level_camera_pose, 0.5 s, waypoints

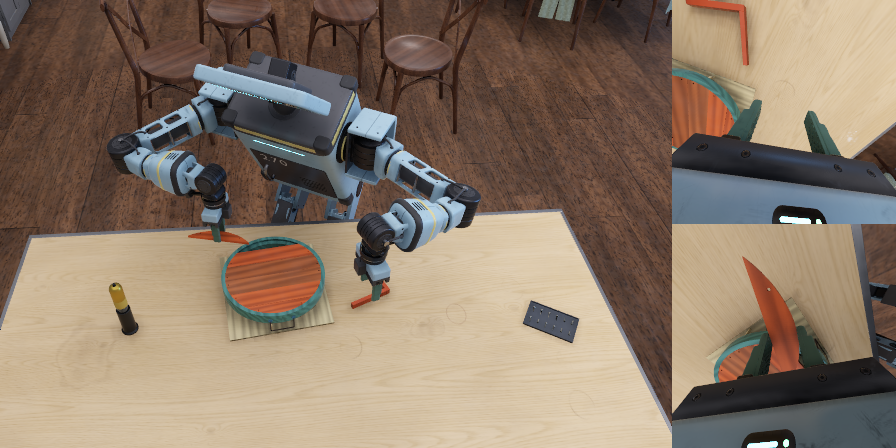R -321 1357 1281, 2 100 -6, 16 6 99, 35. L 121 1250 999, 0 100 0, 36 0 -93, 61. Base. Camera 1495, 2 71 70, 100 -3 0
R420839570502600494516506599035 L530813500500600500536500407061 B500500500

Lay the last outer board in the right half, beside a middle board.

R446843573502600492487508599024
